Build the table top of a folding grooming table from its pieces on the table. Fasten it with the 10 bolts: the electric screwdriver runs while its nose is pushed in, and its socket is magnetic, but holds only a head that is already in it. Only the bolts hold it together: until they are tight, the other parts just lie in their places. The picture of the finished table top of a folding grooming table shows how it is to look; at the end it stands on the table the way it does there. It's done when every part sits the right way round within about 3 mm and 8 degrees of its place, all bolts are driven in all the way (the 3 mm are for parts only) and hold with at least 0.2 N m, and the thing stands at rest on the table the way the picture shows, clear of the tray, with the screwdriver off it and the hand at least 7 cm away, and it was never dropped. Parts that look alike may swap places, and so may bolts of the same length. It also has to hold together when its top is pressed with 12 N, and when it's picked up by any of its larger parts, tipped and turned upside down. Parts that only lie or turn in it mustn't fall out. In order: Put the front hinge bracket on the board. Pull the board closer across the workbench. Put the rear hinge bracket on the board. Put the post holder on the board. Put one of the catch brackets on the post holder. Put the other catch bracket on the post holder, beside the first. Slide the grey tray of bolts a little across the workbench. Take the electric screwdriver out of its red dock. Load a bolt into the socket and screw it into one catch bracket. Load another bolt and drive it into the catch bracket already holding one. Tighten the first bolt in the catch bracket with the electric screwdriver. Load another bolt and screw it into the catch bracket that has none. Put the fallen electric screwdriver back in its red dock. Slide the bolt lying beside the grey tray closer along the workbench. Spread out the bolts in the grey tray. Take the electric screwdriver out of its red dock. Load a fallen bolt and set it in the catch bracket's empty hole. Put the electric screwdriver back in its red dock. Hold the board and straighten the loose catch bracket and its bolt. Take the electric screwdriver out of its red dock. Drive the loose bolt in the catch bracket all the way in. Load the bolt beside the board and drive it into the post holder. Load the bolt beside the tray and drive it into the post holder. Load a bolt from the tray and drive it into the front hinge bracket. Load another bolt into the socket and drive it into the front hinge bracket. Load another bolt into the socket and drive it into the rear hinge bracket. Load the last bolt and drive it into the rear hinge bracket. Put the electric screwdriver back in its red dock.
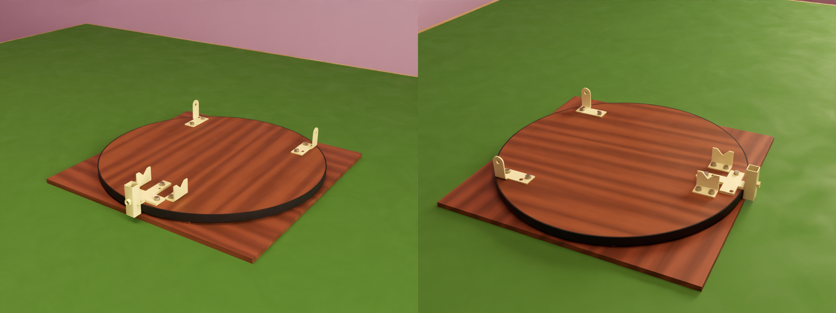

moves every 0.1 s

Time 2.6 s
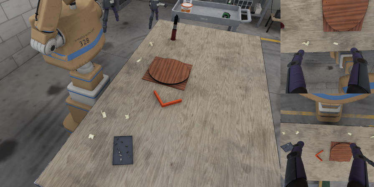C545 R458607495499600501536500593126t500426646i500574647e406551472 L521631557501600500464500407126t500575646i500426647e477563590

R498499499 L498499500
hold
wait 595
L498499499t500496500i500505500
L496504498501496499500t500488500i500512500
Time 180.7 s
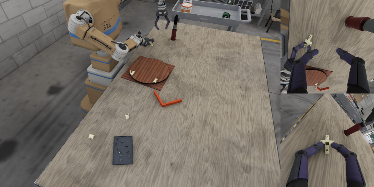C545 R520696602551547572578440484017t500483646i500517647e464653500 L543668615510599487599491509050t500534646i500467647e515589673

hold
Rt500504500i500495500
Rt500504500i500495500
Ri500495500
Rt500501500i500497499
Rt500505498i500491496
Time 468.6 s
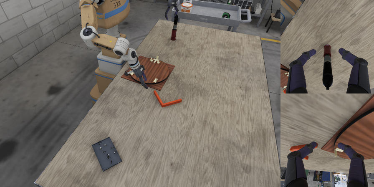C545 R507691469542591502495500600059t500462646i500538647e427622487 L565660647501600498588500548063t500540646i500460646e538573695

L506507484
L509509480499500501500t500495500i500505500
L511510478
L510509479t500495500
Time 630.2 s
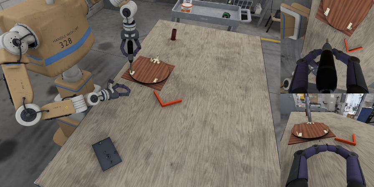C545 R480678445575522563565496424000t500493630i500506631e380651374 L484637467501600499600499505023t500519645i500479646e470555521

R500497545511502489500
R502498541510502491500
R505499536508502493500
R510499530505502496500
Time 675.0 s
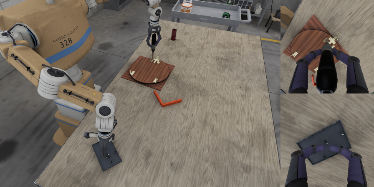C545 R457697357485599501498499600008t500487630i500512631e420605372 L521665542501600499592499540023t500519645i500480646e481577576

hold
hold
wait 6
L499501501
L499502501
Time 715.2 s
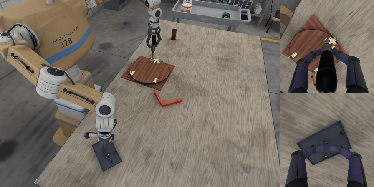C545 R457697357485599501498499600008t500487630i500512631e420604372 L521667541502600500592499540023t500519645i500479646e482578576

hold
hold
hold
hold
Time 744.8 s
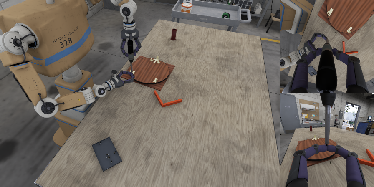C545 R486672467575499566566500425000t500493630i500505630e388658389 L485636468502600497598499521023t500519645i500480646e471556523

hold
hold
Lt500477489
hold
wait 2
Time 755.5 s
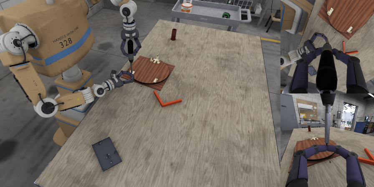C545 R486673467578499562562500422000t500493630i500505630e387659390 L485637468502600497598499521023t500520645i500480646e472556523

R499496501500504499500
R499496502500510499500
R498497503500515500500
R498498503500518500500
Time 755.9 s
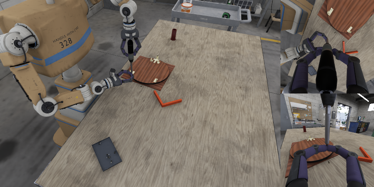C545 R486672467586499552552500414000t500493629i500505630e383662396 L485636468502600497598499521023t500520645i500480646e471556523

R498498502
R499498500500497500500
R500498499500487500500
R501498498500484500500
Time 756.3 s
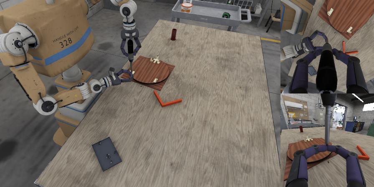C545 R486672468587499549549500413000t500493629i500505630e383662396 L485636468502600497598499521023t500520645i500480646e471556523

R500498499500483500500e521484475
R500498501500482500500
R500499500500482500500
R499499500500482500500
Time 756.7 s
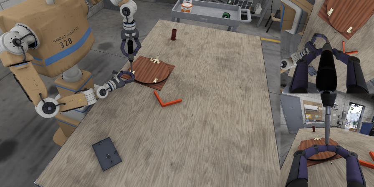C545 R486672468570498571571500430000t500493629i500505630e391656387 L485636468502600497598499521023t500520645i500480646e471556523

R498499500499489500500
R498498501499503500500 Lt500477490
R498498501500509500500
R499498501500507500500
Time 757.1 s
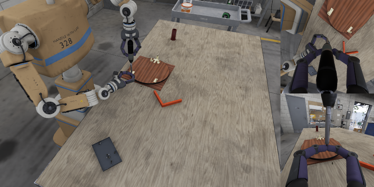C545 R486672468568499573573500432000t500493629i500505630e392655386 L484636468501600497598499521023t500519646i500480646e471556523

hold
hold
hold
hold
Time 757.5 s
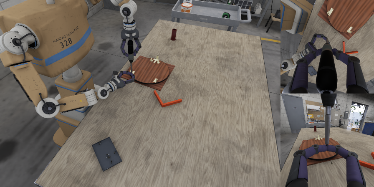C545 R486672468570499572572500430000t500493629i500505630e391656387 L485636468501600497598499521023t500520646i500480646e471556523

hold
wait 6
R499500501
R500501501
R500503501500501500500
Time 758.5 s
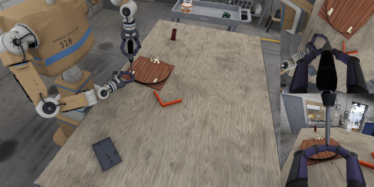C545 R486672468570499572572500430000t500493629i500505630e391656387 L485636468502600497598499521023t500520646i500480646e471556523

R499505501500503500500
R498507502500506500500
R498507503500507500500
R498508504500508500500
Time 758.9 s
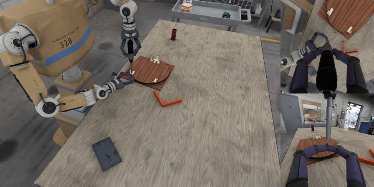C545 R486675468574498567567500426000t500493629i500505630e388659391 L485637468502600497598499521023t500520646i500480646e471556523

R498506503500506500500
R498503502500503500500
R499500501
hold
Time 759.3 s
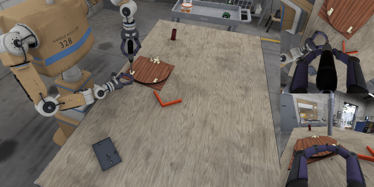C545 R485678469578499562562500422000t500493629i500505630e386660393 L485636468502600497598499521023t500520646i500480646e471556523

hold
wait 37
R498498500 L500498501
R496499497 L506499504
R492499494499500500500 L514500508
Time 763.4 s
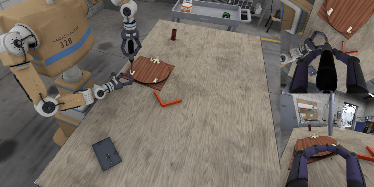C545 R485678468578499562562500422000t500493629i500505630e386660393 L486637468502600497598499521023t500520646i500480646e472556523

R488499489498500501500 L525502513
R486500483497500502500e490493480 L533502517500499500500
R487501477494499504500 L537502520
R488502471491499506500 L539503520501499499500
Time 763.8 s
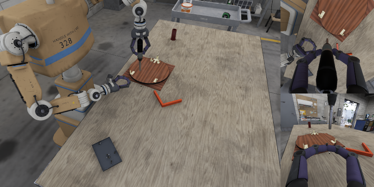C545 R480678461578505562562498422000t500493629i500505630e382658384 L499638475501600497598500522023t500520646i500480646e474558526

R489504465488498508500 L536503518
R490504461487498508500 L528501513500499499500
R490504460487498509500 L518500510
R491504460486497510500t500507496e501469469 L509499506
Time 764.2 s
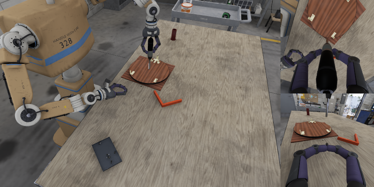C545 R476681444575526561565491424000t500493629i500505630e378648370 L513640481501600498597500523023t500520646i500480646e476561526

R492505459486496510500 L503498503
R492506458486496510500
R491505460486496510500
R490505461486496511500i500488492
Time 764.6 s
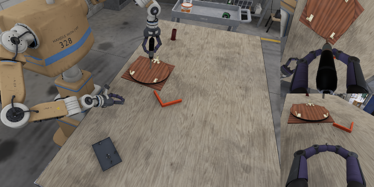C545 R472685425566549557570486430000t500493629i500505630e378635359 L514640481502600498597499523023t500520646i500480646e476561526

R490505460486496511500
R491505461487495511500
R491505461487495511500
R491505461487495511500e514478493
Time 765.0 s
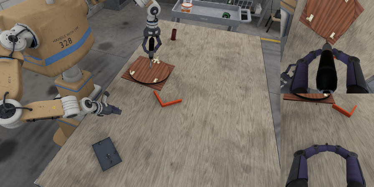C545 R468688407554569549577484438000t500493629i500505630e380625354 L514640481502600498597499523023t500520646i500480646e476561526

R491505461487495511500
R492505459487494512500
R492505461487494512500
R492505461487494512500
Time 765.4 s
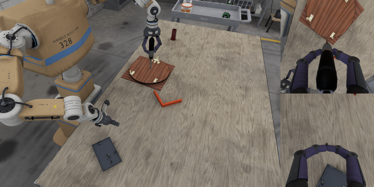C545 R465691391540583540583486447000t500493629i500505630e386618353 L514640481502600498597499523023t500520646i500480646e476561526

R492506462488494512500
R493506463488494512500
R493506463488494511500
R492506464489494511500
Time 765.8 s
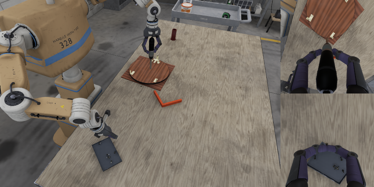C545 R461695370520595525590492457000t500493629i500505630e396613355 L514640481502600498597499523023t500520646i500480646e476561526

R493507470490495510500
R495507478492496507500t500507496i500487492e525492513
R496508487495497505500
R498508494497498503500
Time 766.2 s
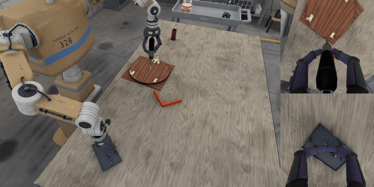C545 R458699359508598516593498463000t500493630i500504631e404610359 L514640481502600498597499523023t500520646i500480646e476561526

R498508499t500508495
R499506501498500500500t500506496i500490492
R499505502t500504498i500494495
R499503502t500503498i500495496
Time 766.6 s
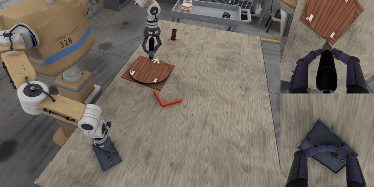C545 R458702358507599514593499464000t500493630i500504631e406611361 L514640481502600498597499523023t500520646i500480646e476561526

hold
R499499502
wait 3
Rt500502499i500497498
Rt500501500i500499500
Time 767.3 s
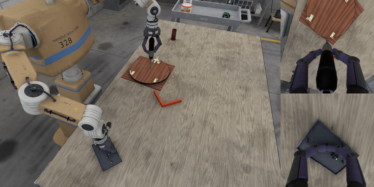C545 R458703358507599513593499464000t500493630i500505631e406612361 L514640481502600498597499523023t500520646i500480646e476561526

Rt500498500i500502500
Rt500496500i500504500
Rt500493500i500509500
Rt500493500i500510500
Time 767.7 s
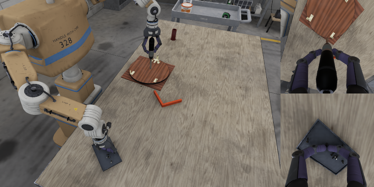C545 R458703358507599513593499464005t500488630i500510631e406612361 L514640481502600498597499523023t500520646i500480646e476561526

Rt500495500
Ri500504500
hold
Lt500476489
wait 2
R499496502
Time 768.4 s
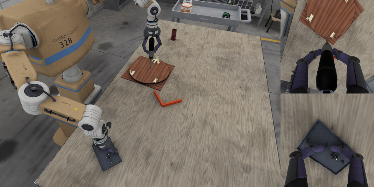C545 R458703358507599513593499464014t500484630i500515631e406612361 L514640481502600498597499523023t500520646i500480646e476561526

R499492502
R499488502
R498485502
R499485502
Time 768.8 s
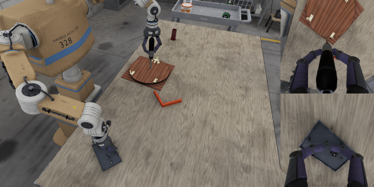C545 R458699358507599513593499464014t500484630i500515631e405610360 L514640481502600498597499523023t500520646i500480646e476561526

R499490501
hold
hold
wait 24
Rt500502500i500499500
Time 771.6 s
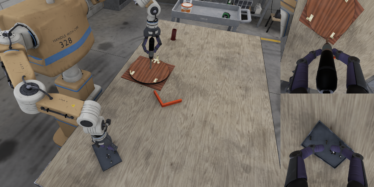C545 R458697358507599513593499464014t500484630i500515631e405609360 L514640481502600498597499523023t500520646i500480646e476561526

R498499502t500504499i500495498 L499498501
R498499503500501500500t500507497i500491495 L500498501
Rt500508495i500488493
Rt500506497i500491496
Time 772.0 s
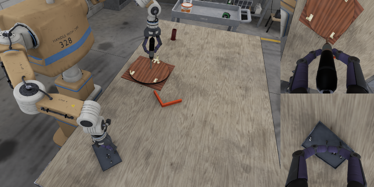C545 R458697359507599514593499463000t500492626i500506626e405609360 L514640481502600498597499523023t500520646i500480646e476561525

Rt500496503i500505504
hold
hold
hold
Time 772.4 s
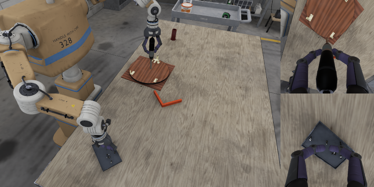C545 R458697359507599514593499463008t500487630i500512630e405609360 L514640481502600498597499523023t500520646i500480646e476561525

hold
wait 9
R499500502
R499505502
R499509502
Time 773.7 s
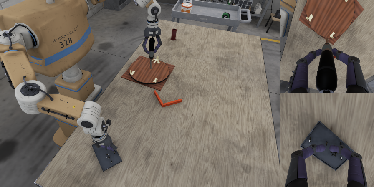C545 R458699359507599514593499463009t500487630i500512630e405610360 L514640481502600498597499523023t500520646i500480646e476561525

R499509502501500500500
R499507501
R499505501
R498504502
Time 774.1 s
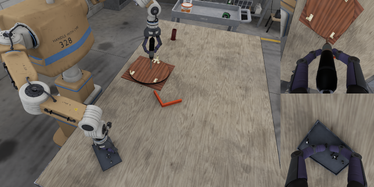C545 R458703359506599515593499463009t500487630i500512630e406612362 L514640481502600498597499523023t500520646i500480646e476561525

hold
hold
Rt500502501i500498501
Rt500505501i500495501
hold
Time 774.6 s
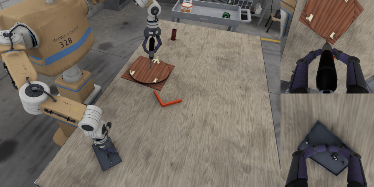C545 R458703359507599515593499463002t500491630i500510630e406612362 L514640481502600498597499523023t500520646i500480646e476561525

Rt500504500i500495500
Rt500503500i500495500
Rt500500499i500497498
Rt500502498i500495497
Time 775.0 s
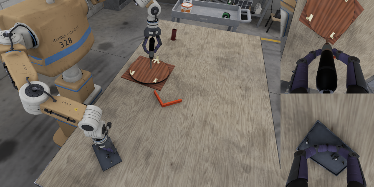C545 R458703359507599515593499463000t500493630i500507631e406612362 L514640481502600498597499523023t500520646i500480646e476561525

Rt500503498i500494496
Rt500504498i500493497
Rt500505498i500493496
Ri500492496
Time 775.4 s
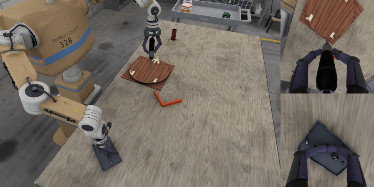C545 R458703359507599515593499463000t500493629i500507630e406612362 L514640481502600498597499523023t500520646i500480646e476561525

Rt500505497i500491495
Rt500506497i500490495
Rt500506496i500489494
R499498501t500507496i500489493 L495498500
R499496501i500488492 L488496497500499500500
R499492503t500508495 L479495493500497500500
R499486505500501499500 L469495488500496500500e494495497
